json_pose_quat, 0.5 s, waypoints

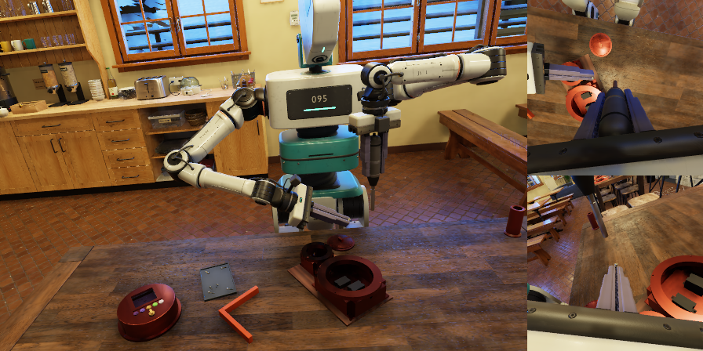R 341 40 149, 1 90 -45, 90 -20 -39, 2. L 340 122 309, 0 0 -100, -31 95 0, 36. Base. Camera 1256 -121 718, -91 -7 -40, -3 99 -10
{"right": {"position": [0.341, 0.040, 0.149], "rotation": [0.444, -0.721, -0.450, -0.283], "gripper": 0.002}, "left": {"position": [0.340, 0.122, 0.309], "rotation": [0.001, -0.160, 0.987, 0.001], "gripper": 0.036}, "base": [0.000, 0.000, 0.000]}

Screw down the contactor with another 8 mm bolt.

{"right": {"position": [0.331, 0.106, 0.148], "rotation": [0.427, -0.568, -0.560, -0.425], "gripper": 0.000}, "left": {"position": [0.340, 0.122, 0.310], "rotation": [0.002, -0.159, 0.987, -0.003], "gripper": 0.000}, "base": [0.001, 0.000, -0.001]}
